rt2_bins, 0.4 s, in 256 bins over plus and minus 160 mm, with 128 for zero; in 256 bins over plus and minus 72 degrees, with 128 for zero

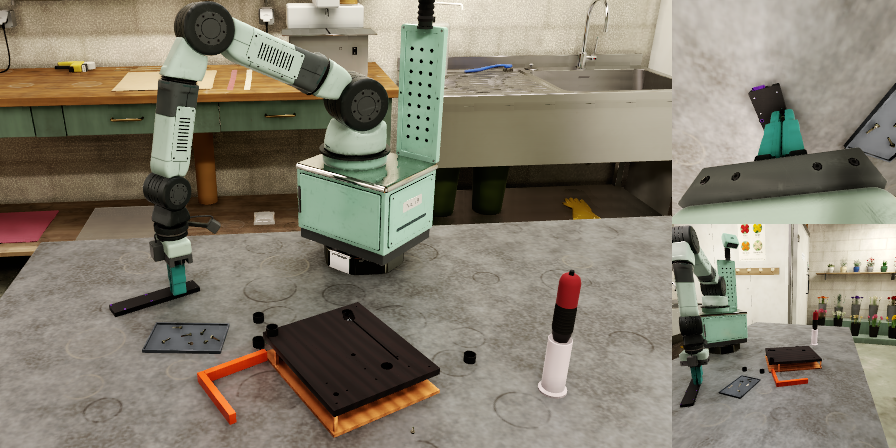R 405 -196 23, 0 0 -100, 35 94 1, 6. Camera 1141 840 712, -71 -58 -40, -63 78 0

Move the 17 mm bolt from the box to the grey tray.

0 128 128 128 128 128 128 255
